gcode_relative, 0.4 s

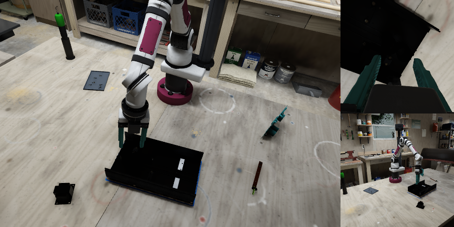R 420 1 880, 6 -8 -99, 49 -87 10, 52. Camera 760 214 1432, -67 -20 -72, -36 93 8

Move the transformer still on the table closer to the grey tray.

G91 G1 X63.1 Y-42.7 Z-8.4 A-9.3 B4.1 C31.2 S51.9
